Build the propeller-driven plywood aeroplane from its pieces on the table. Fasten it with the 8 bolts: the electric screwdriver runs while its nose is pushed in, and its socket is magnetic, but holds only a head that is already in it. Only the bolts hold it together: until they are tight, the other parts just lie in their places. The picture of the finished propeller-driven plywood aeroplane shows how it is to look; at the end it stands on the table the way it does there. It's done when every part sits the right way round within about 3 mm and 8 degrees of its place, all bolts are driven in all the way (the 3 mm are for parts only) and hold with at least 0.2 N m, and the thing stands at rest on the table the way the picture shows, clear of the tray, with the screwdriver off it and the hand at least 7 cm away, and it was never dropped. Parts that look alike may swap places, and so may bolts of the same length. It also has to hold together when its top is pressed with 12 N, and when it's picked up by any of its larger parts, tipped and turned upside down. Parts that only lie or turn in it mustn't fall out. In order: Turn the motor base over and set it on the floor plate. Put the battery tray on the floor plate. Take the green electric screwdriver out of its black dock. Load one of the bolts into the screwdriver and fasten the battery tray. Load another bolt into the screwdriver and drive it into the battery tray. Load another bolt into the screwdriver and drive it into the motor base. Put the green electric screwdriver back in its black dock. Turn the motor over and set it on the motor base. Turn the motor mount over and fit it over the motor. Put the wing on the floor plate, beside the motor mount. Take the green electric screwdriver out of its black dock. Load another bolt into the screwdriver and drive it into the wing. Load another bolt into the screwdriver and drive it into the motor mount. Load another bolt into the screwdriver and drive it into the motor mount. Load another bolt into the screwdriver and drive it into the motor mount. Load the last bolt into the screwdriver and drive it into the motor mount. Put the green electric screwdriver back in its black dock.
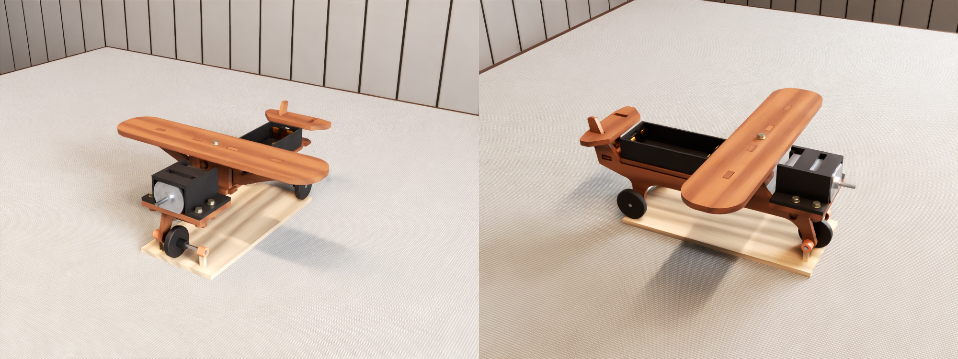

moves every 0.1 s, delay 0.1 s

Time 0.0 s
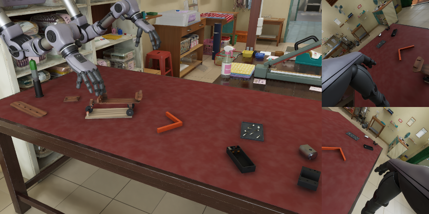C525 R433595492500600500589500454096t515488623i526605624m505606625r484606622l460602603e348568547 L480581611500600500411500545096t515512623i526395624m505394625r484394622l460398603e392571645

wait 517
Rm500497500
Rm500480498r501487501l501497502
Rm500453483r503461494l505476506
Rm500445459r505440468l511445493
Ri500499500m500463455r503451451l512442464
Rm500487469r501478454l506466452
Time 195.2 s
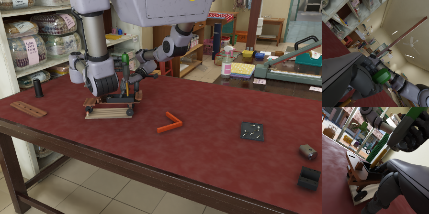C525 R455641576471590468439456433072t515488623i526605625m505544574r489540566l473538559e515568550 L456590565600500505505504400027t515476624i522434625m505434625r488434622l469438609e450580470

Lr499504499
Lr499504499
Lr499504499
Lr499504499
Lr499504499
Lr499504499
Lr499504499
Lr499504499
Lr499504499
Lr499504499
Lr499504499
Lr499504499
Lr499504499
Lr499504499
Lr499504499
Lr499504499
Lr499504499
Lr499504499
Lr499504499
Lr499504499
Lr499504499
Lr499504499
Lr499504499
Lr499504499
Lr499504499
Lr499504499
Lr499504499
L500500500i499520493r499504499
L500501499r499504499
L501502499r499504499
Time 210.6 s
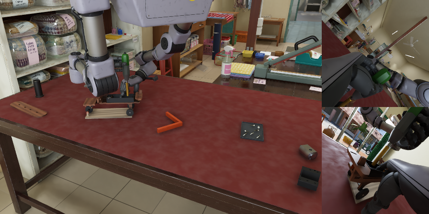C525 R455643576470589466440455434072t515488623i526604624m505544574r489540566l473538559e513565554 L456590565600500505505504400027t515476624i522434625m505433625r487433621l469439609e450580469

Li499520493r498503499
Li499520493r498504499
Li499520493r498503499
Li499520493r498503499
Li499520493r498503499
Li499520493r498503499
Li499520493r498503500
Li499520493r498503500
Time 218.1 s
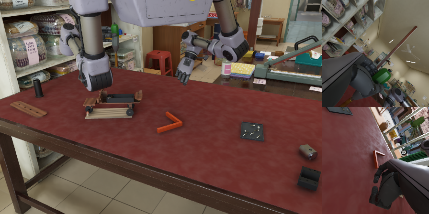C525 R534630594474595516479511403000t516533606i522553606m505544570r489540562l473538557e583567539 L444558576598504517516521404027t515476625i522434625m505433625r487433622l469439609e444578477

R551510490497496492500i501508504 Li499520493r498503499
R551510490496498492500m500500504r500500504l500500503 Li499520493r498503499
R553509491495499492500t500499501 Li499519493r498503499
R552508492495499492500 Li499519493r498503500
R551509492495498492500 Li499520493r498502500
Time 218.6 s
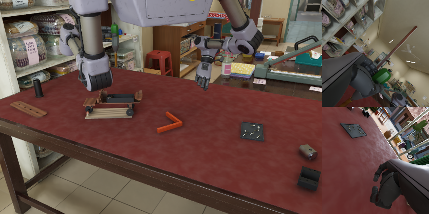C525 R558635589485598510485508401005t515533608i522561610m505544574r489540566l473538560e594560539 L444558576598504517516521404027t515476625i522434625m505433625r488434621l469439609e444578477

R550510490495498492500 Lm500509497r498503499
R546509489495499492500 Lr498504499
R537507490496499493500 Li499519493r498503499
R526504493497499495500 Li499519493r498503499
R513502497 Li499520493r498503499
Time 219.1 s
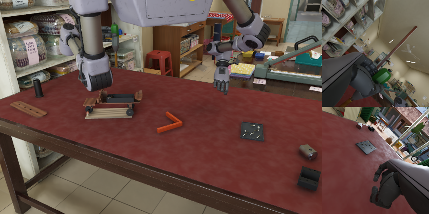C525 R584640584498600501488501401005t515532609i522561610m505544574r489540566l473538560e600555539 L444558576598504517516521404027t515476625i522434625m505434625r488434622l469439609e444578477

Lr498503499
Lr498502500
R499500500 Lr498502500
Lr498503500
Li499519493r498504499
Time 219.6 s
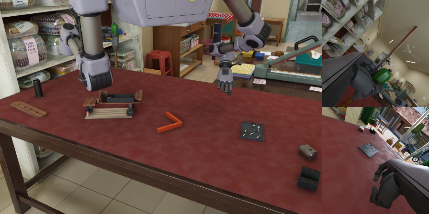C525 R586640583500600500488500401005t515532609i522561610m505544574r489540566l473538560e600555539 L444558576598504517516521404027t515476625i522434625m505433625r487433622l469439609e444578477

Li499519493r498504499 B498501497
Li499519493r498504499 B490507485
Li499519493r498503499 B477517467
Lr498503499 B465527450
Lr498503499 B458532440
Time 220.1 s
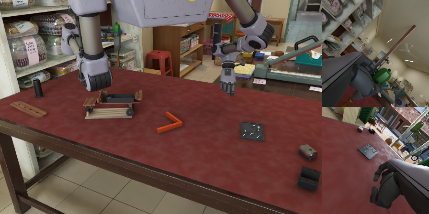C525 R592640571500600500482500402005t515532609i522561610m505544574r489540566l473538560e604555521 L450558573599504511510521403027t516476625i522434625m505434625r488434622l469439609e443578472

L499500498500499500500t504467488i499519494r498503499 B457533437
Li499519494r498503499 B462529444
Li499519494r498503499 B471522458
Li499520493r498503499 B485511478
L500498504i499520493r498503500
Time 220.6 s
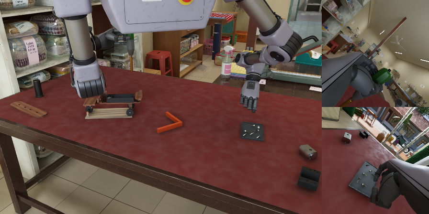C525 R605640527500600500464500407005t515532609i522561610m505544574r489540566l473538560e607554482 L465559556600504493492521402027t515476625i522433625m505433625r488434621l469439609e441578460

Li499520493r498502500
Li499520493r498503499
Li499520493m500509496r498504499
Li499520493r498504499
Li499520493r498503499
